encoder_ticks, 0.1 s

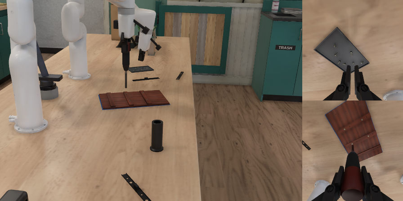R joints 23 3 27 109 -1 68 58, 380 42 253, -1 1 -100, -14 -99 -1, 34. L joints 1 2 -25 138 -7 48 149, 399 506 91, -17 3 -98, -19 -98 0, 7. Camera 629 -1479 593, -8 93 -37, 100 9 2
2307,2088,2353,3290,2040,2818,2703,34,2058,2073,1758,3620,1972,2600,3743,7

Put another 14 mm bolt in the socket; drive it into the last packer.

2307,2087,2353,3289,2040,2820,2702,0,2064,2084,1760,3601,1964,2621,3853,9
